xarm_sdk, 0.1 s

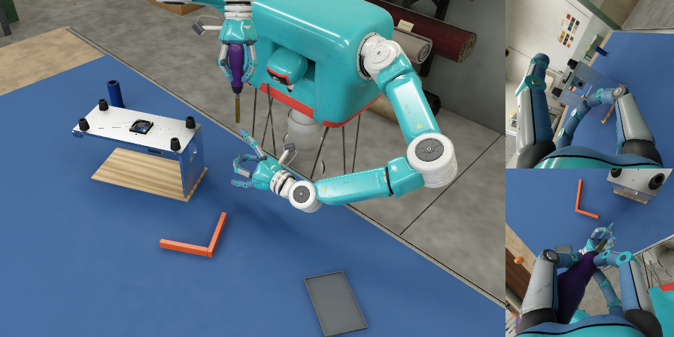R 420 115 358, 28 27 -92, -96 1 -29, 23, tips 0 -22 120, 16 0 118, 0 14 118, -20 0 120. L 428 121 127, 8 -100 1, -97 -8 -23, 0, tips 0 4 110, 75 0 122, 0 -6 111, -75 0 122. Base. Camera 1054 800 910, -53 -53 -66, -71 70 1
right.set_servo_cartesian([420.2, 114.7, 358.2, -162.4, 15.2, -86.1])
right.set_gripper_position(157)
right.move_thumb(0.0, -22.5, 120.4)
right.move_index(16.4, 0.0, 117.7)
right.move_middle(0.0, 14.2, 118.3)
right.move_ring(-19.7, 0.0, 119.9)
left.set_servo_cartesian([428.3, 120.8, 127.2, -88.7, -77.0, -176.5])
left.set_gripper_position(0)
left.move_thumb(0.0, 4.2, 110.3)
left.move_index(75.2, 0.0, 121.8)
left.move_middle(0.0, -6.0, 110.6)
left.move_ring(-75.4, 0.0, 122.0)
base.move(0.0, 0.0, 0.0)

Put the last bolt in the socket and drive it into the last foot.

right.set_servo_cartesian([419.8, 114.8, 359.3, -162.4, 15.3, -86.0])
right.set_gripper_position(56)
right.move_thumb(-1.0, 3.4, 102.5)
right.move_index(-2.6, -11.0, 106.7)
right.move_middle(-6.0, 4.2, 113.4)
right.move_ring(11.3, -10.0, 97.9)
left.set_servo_cartesian([429.2, 118.0, 127.3, -89.1, -76.8, -176.0])
left.move_thumb(0.0, -0.2, 107.1)
left.move_index(75.3, 0.0, 121.7)
left.move_middle(0.0, 3.5, 103.1)
left.move_ring(-75.1, 0.0, 122.1)
